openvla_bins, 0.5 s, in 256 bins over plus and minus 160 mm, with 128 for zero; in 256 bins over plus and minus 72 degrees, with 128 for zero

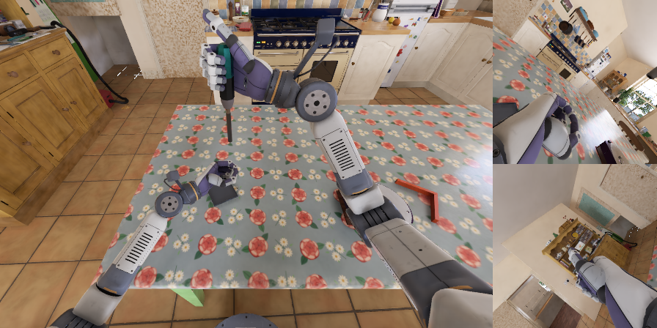R -90 -167 311, -89 21 -40, -41 -77 50, 0, tips 66 94 80, 22 41 70, 5 39 67, -11 36 65, -27 36 65. L -22 31 596, 100 4 9, 3 74 -68, 0, tips 18 -43 105, 20 -52 108, 6 -45 64, -10 -43 57, -22 -41 52. Base. Camera 1371, 0 -68 -73

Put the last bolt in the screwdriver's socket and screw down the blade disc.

128 128 128 128 128 128 0 128 128 128 128 128 128 128 128 128 128 128 128 128 128 128 113 155 151 138 121 191 0 128 128 128 128 128 128 128 128 128 128 128 128 128 128 128 128 128 128
